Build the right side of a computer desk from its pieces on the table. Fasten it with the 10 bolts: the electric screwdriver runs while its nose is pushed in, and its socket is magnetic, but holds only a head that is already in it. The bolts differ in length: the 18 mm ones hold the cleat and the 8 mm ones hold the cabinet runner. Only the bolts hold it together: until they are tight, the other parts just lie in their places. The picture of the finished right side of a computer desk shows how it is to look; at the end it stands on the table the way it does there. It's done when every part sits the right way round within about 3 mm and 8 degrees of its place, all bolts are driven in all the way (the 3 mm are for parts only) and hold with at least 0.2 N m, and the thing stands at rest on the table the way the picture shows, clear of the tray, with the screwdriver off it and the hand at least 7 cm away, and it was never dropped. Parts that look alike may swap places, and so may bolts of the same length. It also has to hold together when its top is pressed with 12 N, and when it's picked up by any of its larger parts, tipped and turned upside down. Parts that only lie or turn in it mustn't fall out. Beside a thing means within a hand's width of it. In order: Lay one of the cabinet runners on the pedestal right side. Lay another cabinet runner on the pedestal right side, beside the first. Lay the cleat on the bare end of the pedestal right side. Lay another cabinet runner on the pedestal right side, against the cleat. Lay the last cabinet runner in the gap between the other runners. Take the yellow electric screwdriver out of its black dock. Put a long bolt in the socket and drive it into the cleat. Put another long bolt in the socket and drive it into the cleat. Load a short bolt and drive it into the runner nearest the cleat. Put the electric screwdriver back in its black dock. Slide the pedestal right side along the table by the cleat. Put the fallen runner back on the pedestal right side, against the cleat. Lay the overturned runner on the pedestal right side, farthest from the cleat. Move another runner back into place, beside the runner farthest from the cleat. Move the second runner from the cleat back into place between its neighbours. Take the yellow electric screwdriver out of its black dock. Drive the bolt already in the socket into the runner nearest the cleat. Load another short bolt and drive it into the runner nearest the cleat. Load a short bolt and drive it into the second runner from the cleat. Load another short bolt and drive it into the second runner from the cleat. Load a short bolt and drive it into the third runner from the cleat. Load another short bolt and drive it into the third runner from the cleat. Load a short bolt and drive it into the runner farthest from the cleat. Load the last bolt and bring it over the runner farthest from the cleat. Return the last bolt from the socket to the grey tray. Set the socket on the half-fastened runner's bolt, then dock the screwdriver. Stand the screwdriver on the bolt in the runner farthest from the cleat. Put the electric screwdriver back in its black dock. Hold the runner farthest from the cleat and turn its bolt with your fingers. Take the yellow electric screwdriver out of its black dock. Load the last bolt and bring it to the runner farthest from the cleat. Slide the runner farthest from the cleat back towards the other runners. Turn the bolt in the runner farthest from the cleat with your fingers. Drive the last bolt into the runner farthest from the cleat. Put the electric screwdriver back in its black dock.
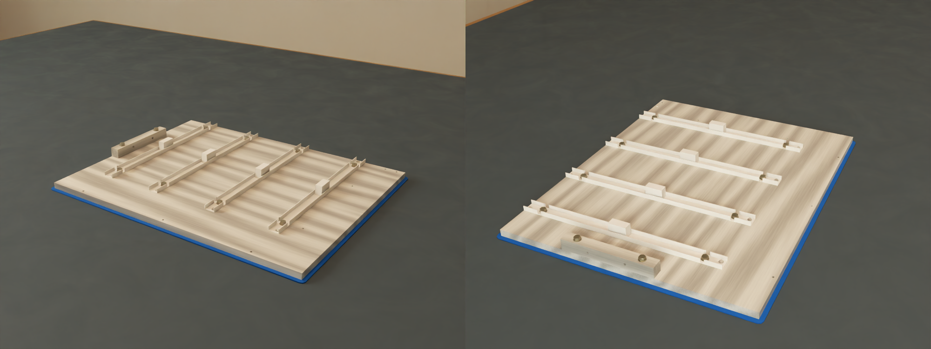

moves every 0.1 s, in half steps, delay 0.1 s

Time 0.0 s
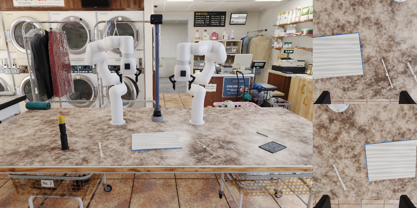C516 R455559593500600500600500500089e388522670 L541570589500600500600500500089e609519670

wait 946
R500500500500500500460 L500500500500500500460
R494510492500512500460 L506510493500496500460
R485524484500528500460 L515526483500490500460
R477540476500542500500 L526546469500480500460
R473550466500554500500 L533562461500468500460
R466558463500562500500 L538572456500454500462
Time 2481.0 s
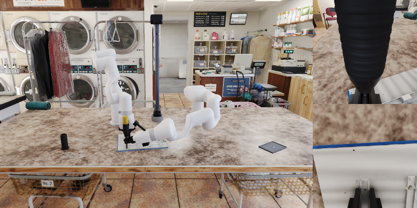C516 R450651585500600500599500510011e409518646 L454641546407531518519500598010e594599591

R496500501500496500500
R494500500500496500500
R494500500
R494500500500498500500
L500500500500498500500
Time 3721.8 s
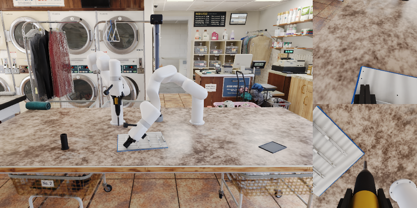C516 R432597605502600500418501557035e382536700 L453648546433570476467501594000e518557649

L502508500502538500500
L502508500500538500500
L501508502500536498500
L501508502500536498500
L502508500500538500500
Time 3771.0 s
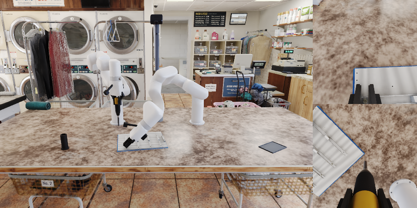C516 R432597605502600500418501557035e382536700 L453647546430571489485500599010e519559644

L498502501498464500500
L500500500498464500500
L500500500500474500500
hold
hold
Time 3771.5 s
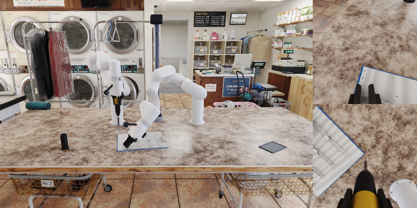C516 R432597605502600500418501557035e382536700 L453647546436571470457500590010e517559653

hold
hold
hold
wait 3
L500500500500500500490
L500502500
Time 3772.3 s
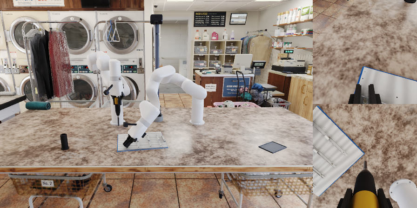C516 R432597605502600500418501557035e382536700 L453647546436571470457500591010e517559653

hold
L500504500
L500504500
L500506500
L500506500
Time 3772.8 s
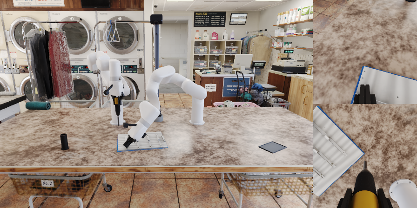C516 R432597605502600500418501557035e382536700 L453648546436571470457500591000e517559653

L502506500
L502508500500504498500
L502508500500518498500
L502508500500532500500
L502508500500536500500e508500461
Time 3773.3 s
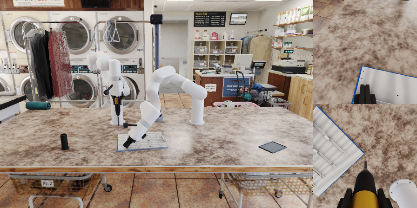C516 R432597605502600500418501557035e382536700 L453648546434571476466500594000e517560651

L502508500500536498500
L501508502500538498500
L503508503500538500500
L503508503500538500500
L504508501502534499500
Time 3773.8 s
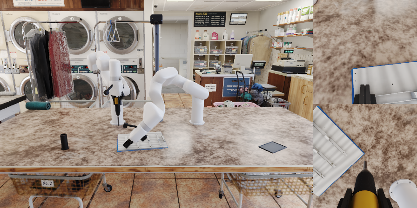C516 R432597605502600500418501557035e382536700 L453648546429570499500501600000e519561641

L504508501502518499500
L504506501
L501504502
L501500502
hold
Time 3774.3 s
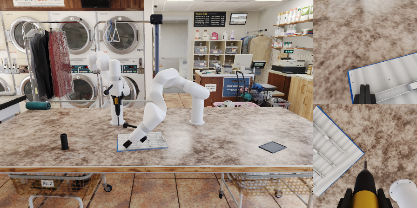C516 R432597605502600500418501557035e382536700 L453648546430571508511500599000e520563636

L500498500500500500510
L500496500
L500494500500496500500
L500496498500482500500
L498498500500470500500
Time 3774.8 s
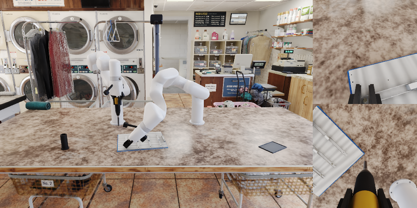C516 R432597605502600500418501557035e382536700 L453648546430571506508500600010e520562637

Re492504498 L500500500498464500500
L500498500498462500500
L500500500500462500500
L500500500500462500500
L500500500500462500500e496496534
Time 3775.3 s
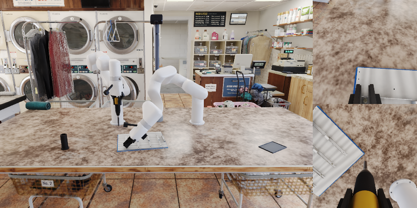C516 R432597605502600500418501557035e382536700 L453647546431571483475500597010e518559647

L500500500500466500500
L500502500498482500500
hold
hold
L498498501500500500500
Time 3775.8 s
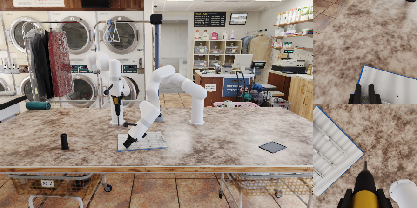C516 R432597605502600500418501557035e382536700 L453648546436571470458500591010e517559653

hold
hold
hold
hold
hold
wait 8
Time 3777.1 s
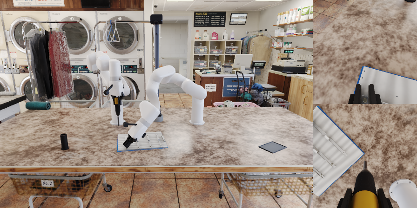C516 R432597605502600500418501557035e382536700 L453648546436571470458500591010e517559653

hold
hold
hold
hold
hold
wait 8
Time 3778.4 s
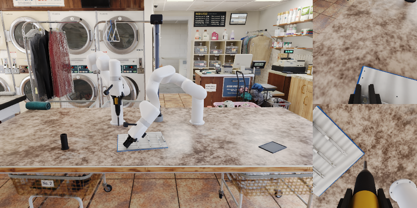C516 R432597605502600500418501557035e382536700 L453648546436571470458500591010e517559653

hold
hold
hold
hold
hold
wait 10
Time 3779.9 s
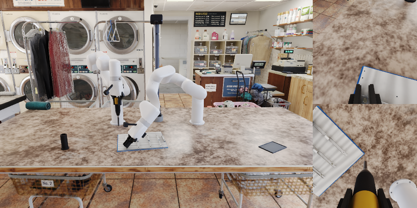C516 R432597605502600500418501557035e382536700 L453648546436571470458500591010e517559653

hold
hold
hold
hold
hold
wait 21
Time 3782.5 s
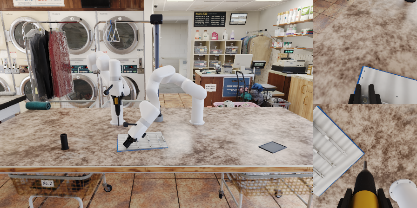C516 R432597605502600500418501557035e382536700 L453648546436571470458500591010e517559653

hold
hold
hold
hold
hold
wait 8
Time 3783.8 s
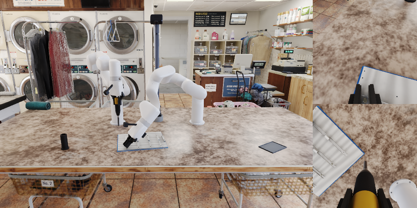C516 R432597605502600500418501557035e382536700 L453648546436571470458500591010e517559653

hold
hold
hold
hold
hold
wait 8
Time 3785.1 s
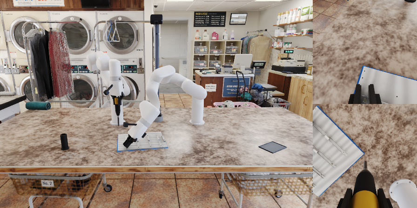C516 R432597605502600500418501557035e382536700 L453648546436571470458500591010e517559653

hold
hold
hold
hold
hold
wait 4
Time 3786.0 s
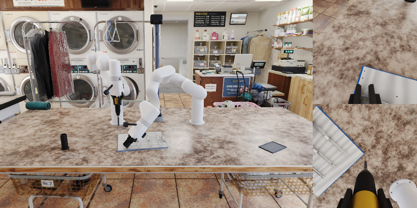C516 R432597605502600500418501557035e382536700 L453648546436571470458500591010e517559653

hold
hold
hold
hold
hold
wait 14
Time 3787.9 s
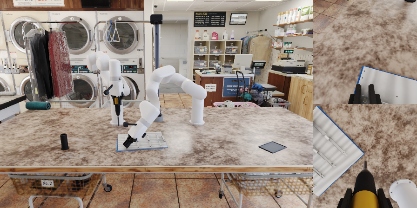C516 R432597605502600500418501557035e382536700 L453648546436571470458500591010e517559653

hold
hold
hold
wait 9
L500500500500500500490
hold
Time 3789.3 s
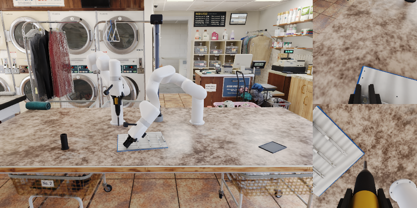C516 R432597605502600500418501557035e382536700 L453648546436571470458500591010e517559653

hold
hold
hold
hold
hold
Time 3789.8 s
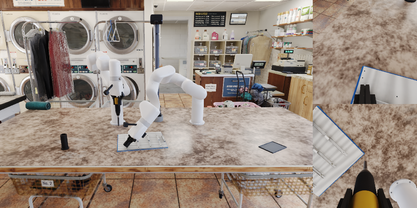C516 R432597605502600500418501557035e382536700 L453648546436571470458500591000e517559653

L499502498
L499504498
L500506500
L500506502
L500506500
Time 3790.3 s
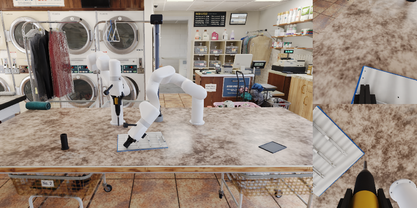C516 R432597605502600500418501557035e382536700 L453648546436571470457500591000e516560653

L502506500500502500500
L501508502500516500500
L501508502500530498500
L502508500500536498500
L502508500502536499500
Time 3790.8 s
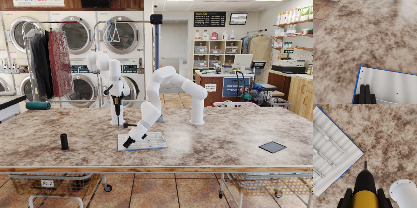C516 R432597605502600500418501557035e382536700 L453648546432571479471501596000e517560650

L502508500502538500500
L501508502500538500500
L501508502500538498500
L503508503500536498500
L503508503500522500500
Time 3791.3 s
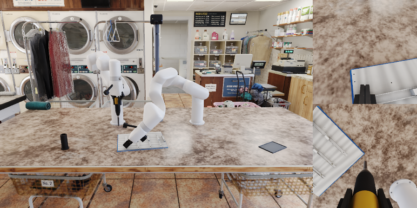C516 R432597605502600500418501557035e382536700 L453648546430571503505500600000e519562640

L504506501
L501504502
L501502502
L501500502
L502498500500500498514
